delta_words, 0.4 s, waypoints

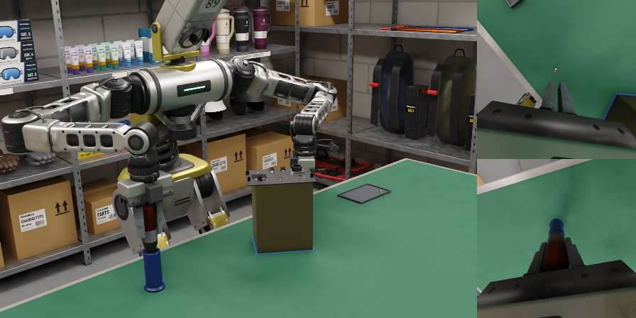R -216 515 1156, 0 100 0, 77 0 64, 33. L 178 606 1590, 0 100 0, -5 0 -100, 8. Base. Camera 1420, -1 30 95, 100 4 0

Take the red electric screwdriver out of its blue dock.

R up 51 near 1 tipaway 0 close 10 L right 7 down 25 away 7 cw 6 open 1 B500500500
